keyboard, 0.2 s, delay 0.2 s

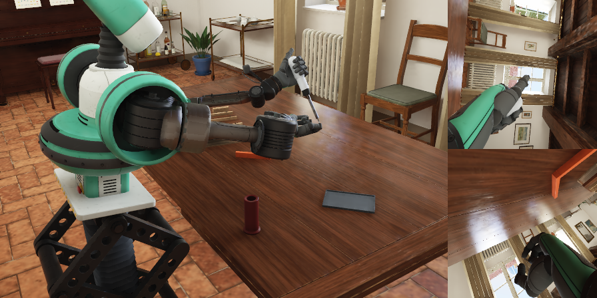R 302 554 1357, 99 -1 16, -13 54 83, 4, tips 17 33 106, 18 61 108, 7 44 74, -10 40 66, -21 39 59. L 264 330 1478, 69 -70 -17, -43 -22 -87, 0, tips 69 -94 79, 21 -34 76, 5 -28 64, -11 -27 61, -26 -30 66. Base. Camera 706, -2 41 91, 100 4 0

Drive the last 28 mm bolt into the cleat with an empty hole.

R> r2 s20 i3 e4 j6 index 0 -1 0 L> a20 f2 w36 i2 q4 j2
